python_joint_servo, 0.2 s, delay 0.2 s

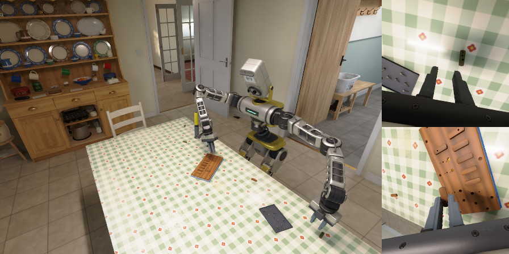R joints 114 31 -128 109 -63 40 40, 407 -52 112, 0 40 -92, 32 -87 -38, 11. L joints 75 83 -87 54 -79 82 147, 345 644 69, 0 -12 -99, 5 99 -12, 29. Torso joints 348. Base. Camera 1137 885 936, -46 -76 -47, -84 54 -5
right.servo_j([1.998, 0.542, -2.233, 1.909, -1.093, 0.695, 0.707])
right.gripper.move(0.011)
left.servo_j([1.307, 1.442, -1.515, 0.950, -1.371, 1.437, 2.565])
left.gripper.move(0.029)
torso.move(0.348)
base.move(0.000, 0.000, 0.000)

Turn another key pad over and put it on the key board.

right.servo_j([1.951, 0.516, -2.194, 1.890, -1.246, 0.848, 0.151])
right.gripper.move(0.000)
left.servo_j([1.241, 1.398, -1.542, 0.871, -1.420, 1.306, 2.718])
